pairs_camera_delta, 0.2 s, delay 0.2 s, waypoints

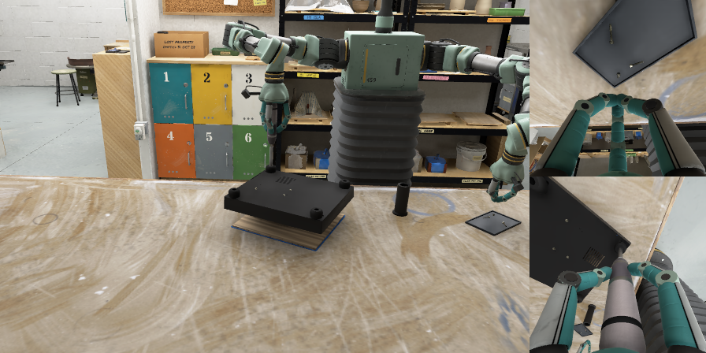R 27 -154 1416, -1 93 36, 35 -33 88, 22, tips 0 -17 144, 22 12 147, -14 7 145. L 738 68 1398, 1 79 62, -91 26 -31, 0, tips 0 4 145, 4 -4 145, -6 -3 146. Base. Camera 641, 1 -93 -38

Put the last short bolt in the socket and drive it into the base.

R: position x=-1 y=+6 z=+3 rotation rx=+0.0 ry=+0.1 rz=-0.2 grip=+1 thumb thumb_x=+0 thumb_y=+27 thumb_z=-17 index index_x=-43 index_y=-24 index_z=-36 middle middle_x=+35 middle_y=-14 middle_z=-26 | L: position x=-1 y=+1 z=+0 grip=+48 thumb thumb_x=+0 thumb_y=-30 thumb_z=-23 index index_x=-35 index_y=+22 index_z=-37 middle middle_x=+37 middle_y=+21 middle_z=-38 | base forward=+0 left=+0 turn_left=+0.0
